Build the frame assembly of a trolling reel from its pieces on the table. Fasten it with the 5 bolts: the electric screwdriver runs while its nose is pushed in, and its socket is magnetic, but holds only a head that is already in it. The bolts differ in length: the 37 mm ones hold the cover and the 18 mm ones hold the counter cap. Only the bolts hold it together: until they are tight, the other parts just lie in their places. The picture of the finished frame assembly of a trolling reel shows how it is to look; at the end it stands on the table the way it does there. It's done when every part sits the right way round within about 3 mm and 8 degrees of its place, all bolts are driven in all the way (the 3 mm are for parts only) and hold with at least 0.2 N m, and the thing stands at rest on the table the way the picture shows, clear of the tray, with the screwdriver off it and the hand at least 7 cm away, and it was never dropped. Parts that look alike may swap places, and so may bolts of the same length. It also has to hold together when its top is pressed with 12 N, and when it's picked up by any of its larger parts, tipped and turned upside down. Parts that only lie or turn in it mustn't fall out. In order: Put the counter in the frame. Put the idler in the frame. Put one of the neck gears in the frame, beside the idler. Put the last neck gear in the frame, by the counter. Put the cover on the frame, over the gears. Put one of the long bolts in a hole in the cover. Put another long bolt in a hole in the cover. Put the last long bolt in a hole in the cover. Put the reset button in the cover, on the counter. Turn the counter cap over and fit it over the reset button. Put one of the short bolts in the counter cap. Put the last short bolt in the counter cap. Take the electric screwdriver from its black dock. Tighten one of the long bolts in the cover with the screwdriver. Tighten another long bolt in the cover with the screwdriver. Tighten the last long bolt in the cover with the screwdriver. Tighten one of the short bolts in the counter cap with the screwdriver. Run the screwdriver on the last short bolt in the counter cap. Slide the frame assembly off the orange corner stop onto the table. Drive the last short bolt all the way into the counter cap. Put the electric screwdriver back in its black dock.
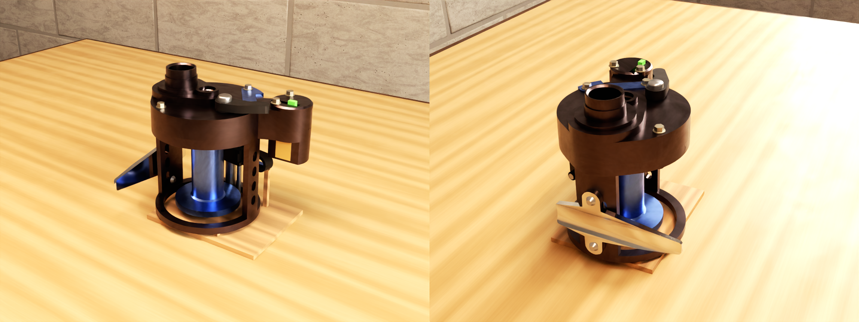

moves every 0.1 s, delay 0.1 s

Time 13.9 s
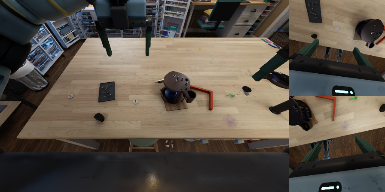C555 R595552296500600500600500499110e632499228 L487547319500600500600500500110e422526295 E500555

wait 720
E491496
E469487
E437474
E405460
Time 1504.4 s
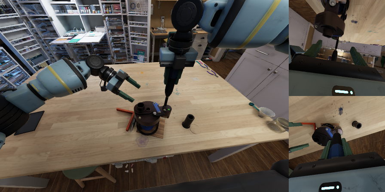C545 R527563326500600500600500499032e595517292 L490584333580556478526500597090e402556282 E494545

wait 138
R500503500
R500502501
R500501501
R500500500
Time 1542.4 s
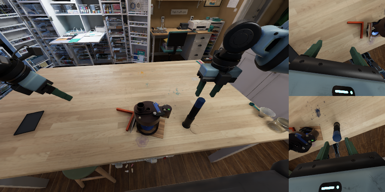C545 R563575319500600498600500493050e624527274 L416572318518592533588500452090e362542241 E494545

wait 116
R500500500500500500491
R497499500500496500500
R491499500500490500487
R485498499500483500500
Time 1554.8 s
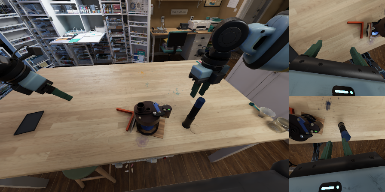C545 R552575320500600498593501537023e618527280 L416573318518592533588500452090e362542241 E494545

R482506499500477500493e489500509
R482510498500478500500
R480507500501477501497
R479514499500474500500
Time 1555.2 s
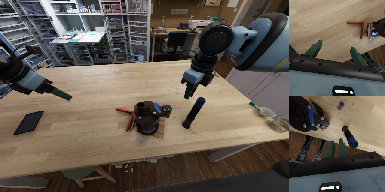C545 R544577319500600499574501568013e612527285 L416571318518592533588500452090e362541240 E494545

R477516500500473500500
R476519500500473500500e483506513
R478522499500473500500
R483519499500478501500
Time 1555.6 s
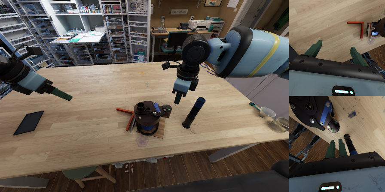C545 R534585318501600499540501592013e605530290 L416571318518592533588500452090e362541240 E494545

R488514500500485501500
R493508500500491500500
hold
hold
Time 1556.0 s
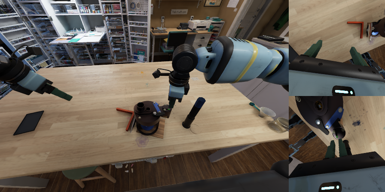C545 R530589318501600499525501597013e602533292 L416571318518592533588500452090e362541240 E494545

hold
R500500500
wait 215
R500504500
R500510500501500500500
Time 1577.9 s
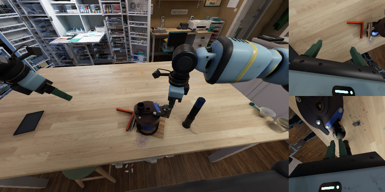C545 R530590318501600499525501597013e602533292 L416571318518592533588500452090e362541240 E494545

R500515500
R500516501e500504501
R500515501
R499511500
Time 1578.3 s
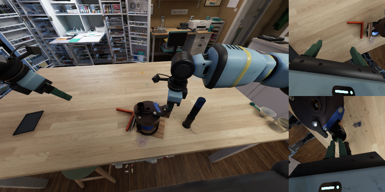C545 R530596318501600499525500597013e602534293 L416571318518592533588500452090e362540240 E494545

R499506500
R500503500
hold
R500501500500500500497
hold
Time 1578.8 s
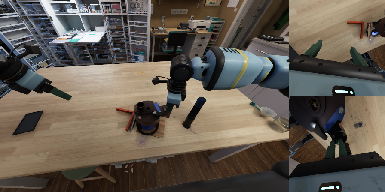C545 R530597318501600500525500597012e602535293 L416570318518592533588500452090e362540240 E494545

R500501500500500500497
hold
hold
hold
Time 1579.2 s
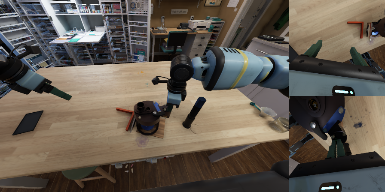C545 R530597318501600500525500597005e602535293 L416570318518592533588500452090e362540240 E494545

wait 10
R500501500
R499501500
hold
hold
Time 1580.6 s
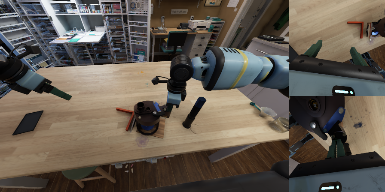C545 R530597318501600500525500597005e602535293 L416570318518592533588500452090e362540240 E494545

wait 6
R499501500
R498501500
hold
hold
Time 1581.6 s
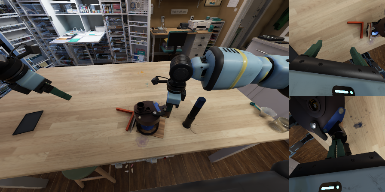C545 R529597318501600500525500597005e601535293 L416570318518592533588500452090e361540240 E494545

hold
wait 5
R499501500500500500508
hold
hold
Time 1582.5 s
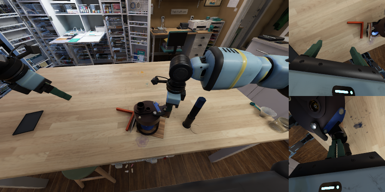C545 R529597318501600500525500597013e601535293 L416570318518592533588500452090e362540240 E494545

R500501500
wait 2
R500496500
R500489500
R500479500
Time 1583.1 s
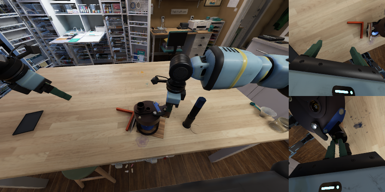C545 R529595318501600500525500597013e601534293 L416570318518592533588500452090e362540240 E494545

R500472500
R500472500
R500478499
R500486499
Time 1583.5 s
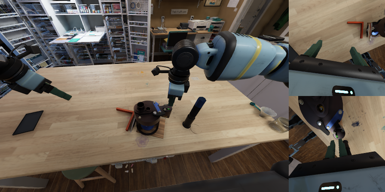C545 R529583318501600500525500597013e601530292 L416570318518592533588500452090e362540240 E494545

hold
hold
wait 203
R500499500
R500495500
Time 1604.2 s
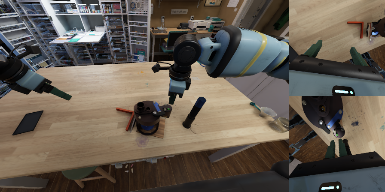C545 R529583318501600500525500597013e601529292 L416570318518592533588500452090e362540240 E494545

R500489500e499491498
R500483500
R500480500
R500482500
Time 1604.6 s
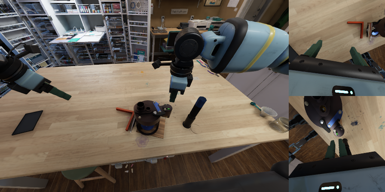C545 R529576318501600500525500597013e601524291 L416570317519592533588500452090e362540240 E494545

R500487500
R500493500
hold
hold
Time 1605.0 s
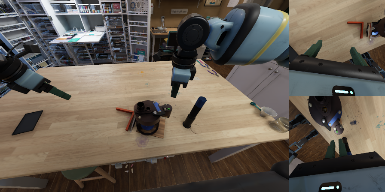C545 R529571318501600500525500597013e601523291 L416570317518592533588500452090e362540240 E494545

hold
hold
hold
hold
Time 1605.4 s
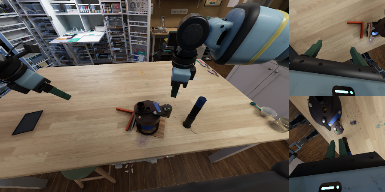C545 R529572318501600500525500597013e601523291 L416570317518592533588500452090e362540240 E494545

hold
hold
hold
hold
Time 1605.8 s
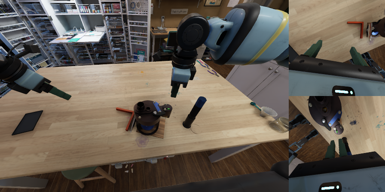C545 R529572318501600500525500597013e601523291 L416570317518592533588500452090e362540240 E494545

done
